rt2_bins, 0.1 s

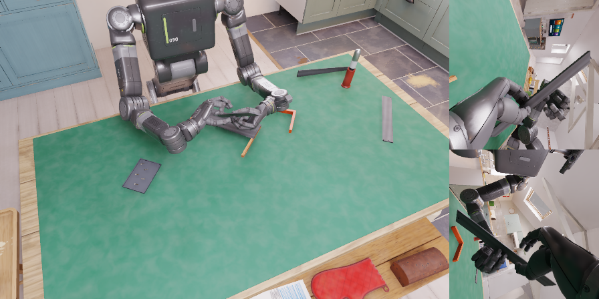R 479 29 1026, 13 94 -33, -71 31 63, 33, tips 15 23 124, 24 70 126, 6 71 126, -10 40 66, -21 39 59. L 458 67 983, -22 -89 40, -70 43 57, 0, tips 15 -39 123, 24 -55 124, 6 -54 123, -10 -43 56, -21 -42 51. Base. Camera 1256 -305 1826, -60 25 -76, 38 93 1

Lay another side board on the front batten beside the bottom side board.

0 128 132 127 128 128 128 170 128 128 128 128 127 128 128 127 128 128 128 128 128 128 128 128 128 128 128 128 128 255 128 128 128 128 128 128 128 128 128 128 128 128 128 128 128 128 128 128
